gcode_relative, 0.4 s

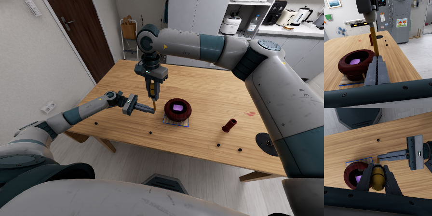R 508 139 1038, -1 0 -100, 34 94 0, 29. L 508 150 908, 0 -98 -22, -100 0 0, 2. Base. Camera 130 18 1432, 61 12 -78, 20 -98 0

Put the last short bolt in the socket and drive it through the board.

T1 G91 G1 X0.2 Y-0.2 Z3.8 A0.0 B0.0 C0.0 S19.4
T2 G91 G1 X0.0 Y0.0 Z0.0 A0.0 B0.0 C0.0 S0.5
